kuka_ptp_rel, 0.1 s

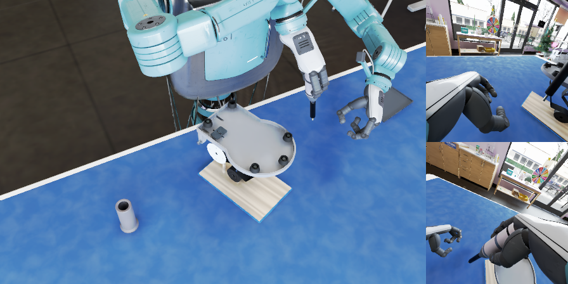R joints 115 16 -83 116 73 -93 117, 435 34 328, -1 29 -96, 98 -19 -7, 27, tips 7 28 123, 25 68 125, 6 71 125. L joints 22 44 -19 117 69 -56 42, 468 147 139, -13 -74 -66, -99 12 6, 15, tips 17 -26 106, 17 -68 108, 7 -43 74. Torso joints 268. Base. Camera 963 -477 980, -56 28 -78, 44 90 0

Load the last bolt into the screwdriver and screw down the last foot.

R: PTP_REL {A1 0.07, A2 1.94, A3 0.84, A4 1.37, A5 0.58, A6 1.50, A7 -4.17}
R: GRIP(11.8)
L: PTP_REL {A1 1.92, A2 0.21, A3 -1.48, A4 2.17, A5 -4.41, A6 -3.59, A7 3.22}
L: GRIP(18.4)
L: SET_thumb({thumb_x -1.0, thumb_y 1.8, thumb_z 0.0})
L: SET_index({index_x -1.0, index_y -0.7, index_z 0.0})
